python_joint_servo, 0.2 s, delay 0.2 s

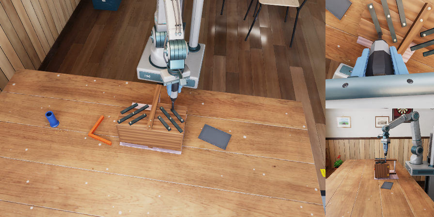R joints -21 6 -1 112 0 62 -14, 440 132 1078, 0 -1 -100, 55 -84 1, 34. Torso joints 507. Base. Camera 1179 246 1937, -59 -13 -80, -22 98 0
arm.servo_j([-0.360, 0.100, -0.024, 1.956, -0.003, 1.085, -0.238])
arm.gripper.move(0.034)
torso.move(0.507)
base.move(0.000, 0.000, 0.000)

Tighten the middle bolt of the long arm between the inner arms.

arm.servo_j([-0.359, 0.093, -0.023, 1.948, -0.002, 1.099, -0.238])
arm.gripper.move(0.024)
